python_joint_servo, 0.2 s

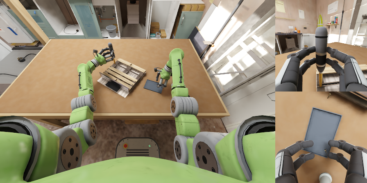R joints 4 7 73 26 69 -142 59, 557 -171 796, -8 23 -97, 99 -5 -9, 34, tips 18 -25 130, 18 25 131, -18 25 131, -18 -25 131. L joints 19 26 32 31 111 -69 17, 785 214 919, 77 -64 3, -64 -77 -1, 23, tips 18 19 146, 18 -20 146, -18 -19 146, -18 20 145. Torso joints 573. Base. Head 0 58. Camera 101 0 1405, 53 0 -85, 0 -100 0
right.servo_j([0.062, 0.118, 1.266, 0.449, 1.207, -2.476, 1.034])
right.gripper.move(0.034)
right.move_thumb(0.018, -0.025, 0.130)
right.move_index(0.018, 0.025, 0.131)
right.move_middle(-0.018, 0.025, 0.131)
right.move_ring(-0.018, -0.025, 0.131)
left.servo_j([0.332, 0.457, 0.564, 0.545, 1.931, -1.201, 0.303])
left.gripper.move(0.023)
left.move_thumb(0.018, 0.019, 0.146)
left.move_index(0.018, -0.020, 0.146)
left.move_middle(-0.018, -0.019, 0.146)
left.move_ring(-0.018, 0.020, 0.145)
torso.move(0.573)
base.move(0.000, 0.000, 0.000)
head.move(0.000, 1.011)

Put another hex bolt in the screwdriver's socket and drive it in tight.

right.servo_j([0.062, 0.122, 1.263, 0.447, 1.206, -2.475, 1.034])
right.move_index(0.018, 0.024, 0.131)
right.move_middle(-0.018, 0.025, 0.130)
left.servo_j([0.333, 0.460, 0.553, 0.538, 1.933, -1.205, 0.295])
left.gripper.move(0.008)
left.move_thumb(0.018, -0.011, 0.130)
left.move_index(0.019, 0.024, 0.119)
left.move_middle(-0.017, 0.023, 0.121)
left.move_ring(-0.017, -0.023, 0.118)
